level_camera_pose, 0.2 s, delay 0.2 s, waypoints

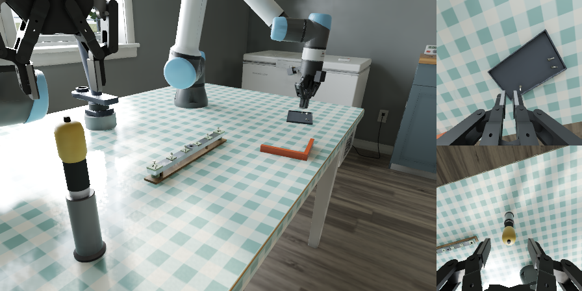R -176 66 345, 0 100 1, -75 0 -67, 63. L 329 264 1065, -5 100 -2, 78 5 63, 11. Camera 342, 1 39 92, 100 -3 0
R456516336500600501425500433063 L582566516495600498578505563011

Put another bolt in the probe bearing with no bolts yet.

R456516336500600502425501434063 L586575520498600502572500569011
